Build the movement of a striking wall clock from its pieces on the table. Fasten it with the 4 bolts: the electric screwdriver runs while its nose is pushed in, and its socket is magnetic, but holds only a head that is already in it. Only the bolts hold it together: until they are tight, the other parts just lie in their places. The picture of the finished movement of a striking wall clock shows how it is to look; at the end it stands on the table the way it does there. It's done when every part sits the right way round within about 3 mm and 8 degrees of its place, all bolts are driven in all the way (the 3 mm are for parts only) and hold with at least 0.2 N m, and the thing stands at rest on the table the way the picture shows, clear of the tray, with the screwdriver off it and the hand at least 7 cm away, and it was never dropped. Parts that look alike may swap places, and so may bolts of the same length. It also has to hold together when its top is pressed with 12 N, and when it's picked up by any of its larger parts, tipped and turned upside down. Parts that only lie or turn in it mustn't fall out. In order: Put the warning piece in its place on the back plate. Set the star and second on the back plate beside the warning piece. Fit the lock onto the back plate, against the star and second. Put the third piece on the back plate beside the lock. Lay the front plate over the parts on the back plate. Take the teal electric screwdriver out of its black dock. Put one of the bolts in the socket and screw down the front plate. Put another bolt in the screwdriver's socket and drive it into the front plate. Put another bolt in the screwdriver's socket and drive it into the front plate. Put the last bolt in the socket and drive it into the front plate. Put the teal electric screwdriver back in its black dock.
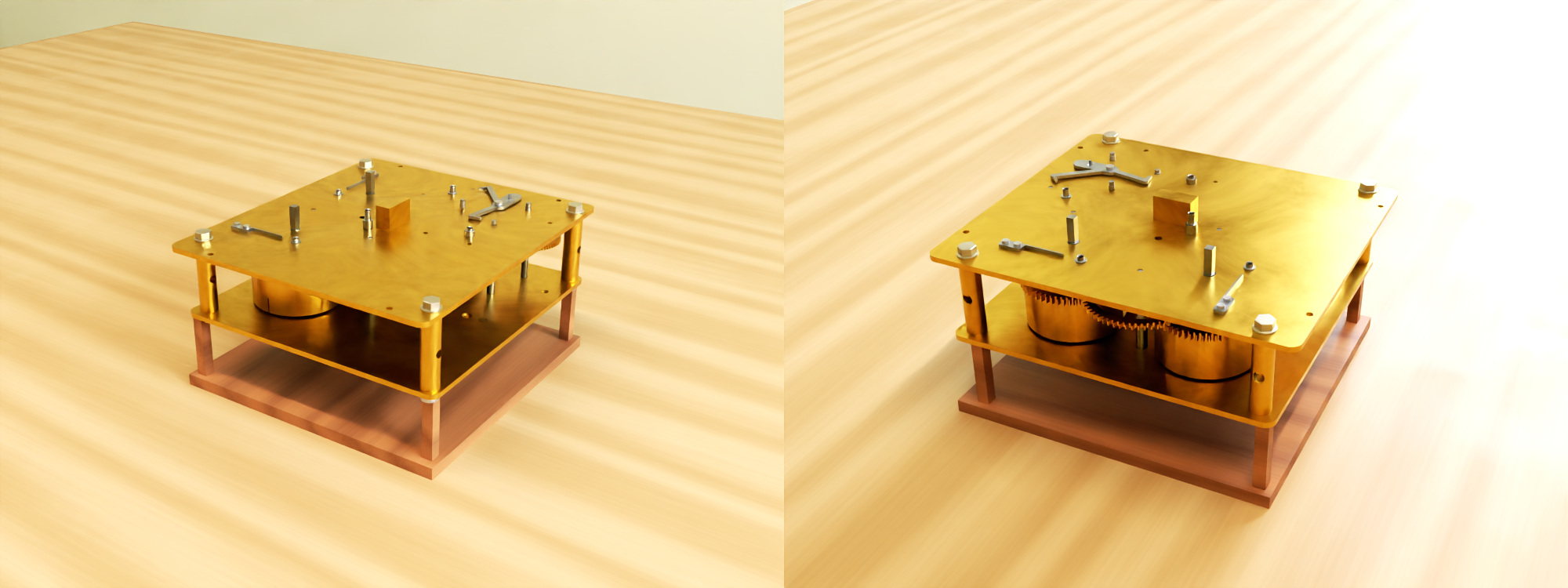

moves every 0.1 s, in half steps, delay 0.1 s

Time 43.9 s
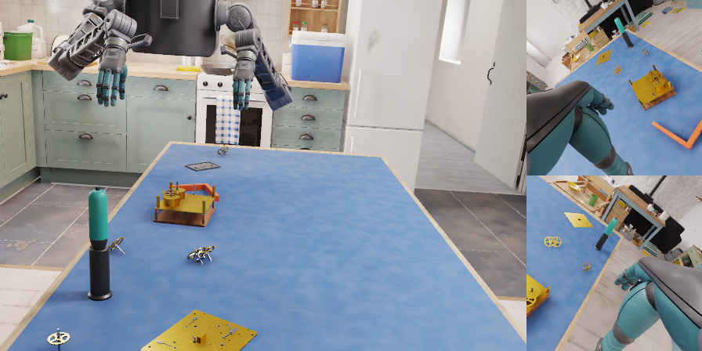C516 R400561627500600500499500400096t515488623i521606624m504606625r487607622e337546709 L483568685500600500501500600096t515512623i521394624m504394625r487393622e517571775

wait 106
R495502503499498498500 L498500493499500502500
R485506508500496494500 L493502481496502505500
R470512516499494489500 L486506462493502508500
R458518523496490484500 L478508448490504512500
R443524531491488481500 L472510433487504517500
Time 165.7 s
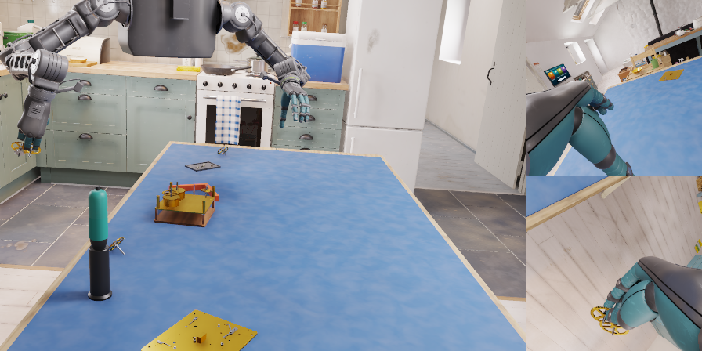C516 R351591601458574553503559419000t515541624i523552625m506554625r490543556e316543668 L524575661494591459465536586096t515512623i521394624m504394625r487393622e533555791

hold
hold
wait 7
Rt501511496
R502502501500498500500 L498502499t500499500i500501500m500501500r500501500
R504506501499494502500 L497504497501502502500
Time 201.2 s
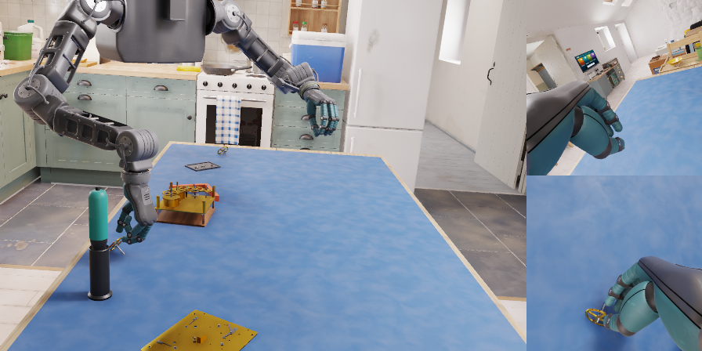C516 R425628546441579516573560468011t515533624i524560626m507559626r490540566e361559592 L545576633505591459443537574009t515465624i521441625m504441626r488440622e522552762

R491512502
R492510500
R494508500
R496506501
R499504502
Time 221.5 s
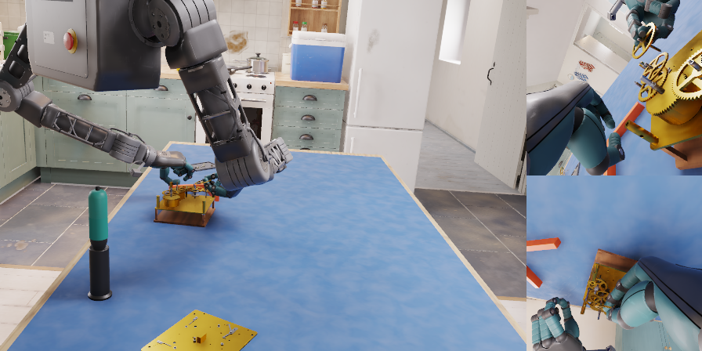C516 R467616623405499532491597477000t514543623i523549625m506548624r490544556e493575525 L444627650529584546412543478001t518465606i518441608m506457574r490460566e325560627

R499522502498500499500
R499516502m499498499
R500510500
R500504500t501507498i499496499
hold
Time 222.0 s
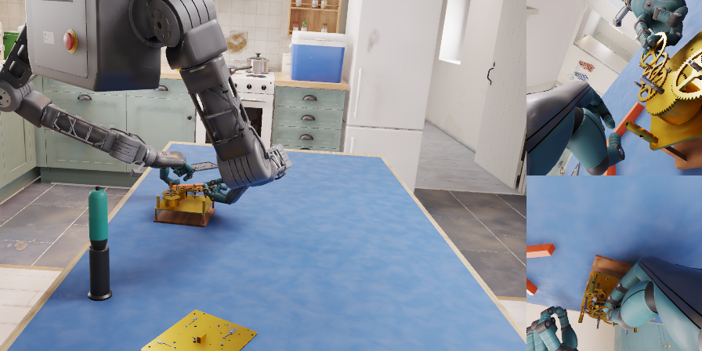C516 R467620623405499531491597476000t514543623i523549625m506547624r490544556e494574527 L444627650529584546412542478001t518465606i518441608m506457574r490460566e325560627

Rm500499500
Rm500498499
Rt502508497
Ri499496498m500497499
hold
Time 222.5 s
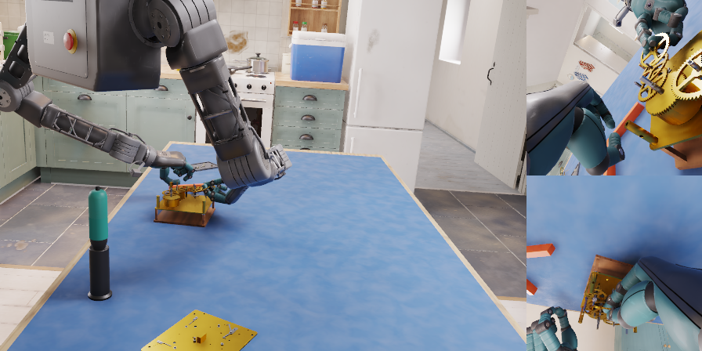C516 R466620623405499531491597476000t513543623i523548625m506548624r490544556e494574527 L444627650529584546412542478001t518465606i518441608m506457574r490460566e325560627

hold
hold
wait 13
Rm500496498
hold
hold
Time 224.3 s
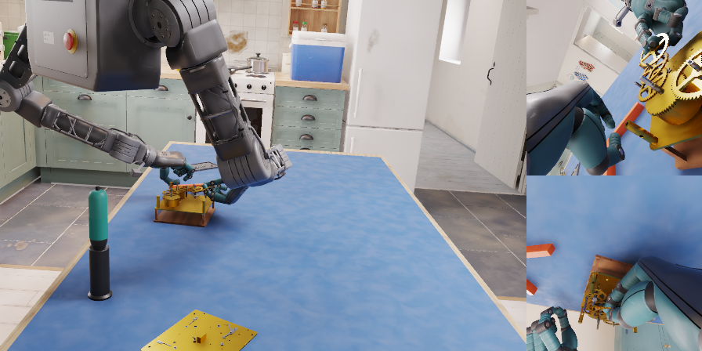C516 R466620623405499531491597476000t514544623i523548625m506548625r490544556e494574527 L444627650529584546412542478001t518465606i518441608m506457574r490460566e325560627

Rt501507498
hold
hold
Rt502509497
hold
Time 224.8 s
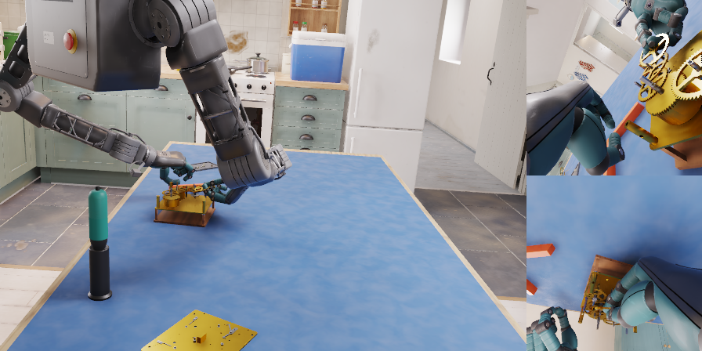C516 R466620623405499531491597476000t514544624i523548625m506547625r490544556e494574527 L444627650529584546412542478001t518465606i518441608m506457574r490460566e325560627

Rt501509497m499496498
hold
hold
hold
hold
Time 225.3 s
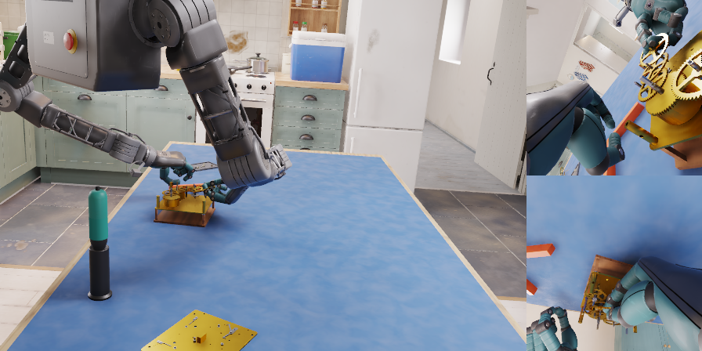C516 R466620623405499531491597476000t514544624i523548625m506547625r490544556e494574527 L444627650529584546412542478001t518465606i518441608m506457574r490460566e325560627

hold
Ri500497499
hold
hold
hold
Rm500495497
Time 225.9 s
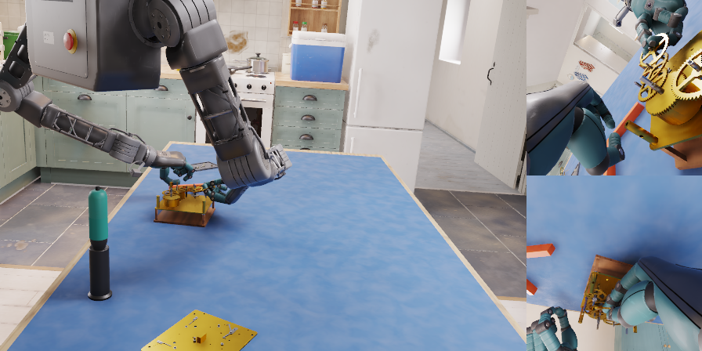C516 R466620623405499531491597476000t514544624i524547625m506547625r490544556e494574527 L444627650529584546412542478001t518465606i518441608m506457574r490460566e325560627

Rt501509496
hold
hold
Ri499498500
hold
